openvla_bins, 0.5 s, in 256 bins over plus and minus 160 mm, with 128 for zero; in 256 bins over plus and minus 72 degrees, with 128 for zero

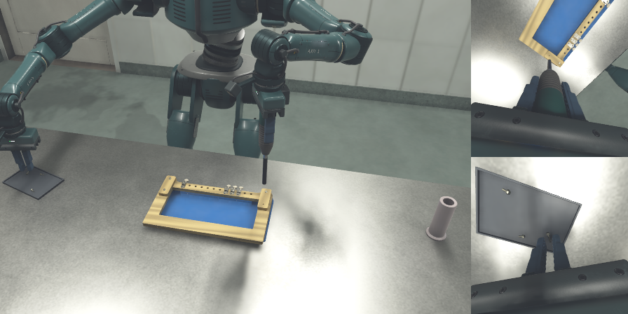R -615 27 1295, 0 80 60, -100 2 -3, 12. L 71 -57 1022, 1 79 61, -19 -60 78, 35. Base. Camera 832, 0 -80 -61

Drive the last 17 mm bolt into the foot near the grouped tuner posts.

128 126 131 128 128 128 22 128 128 128 128 128 128 2 128 128 128
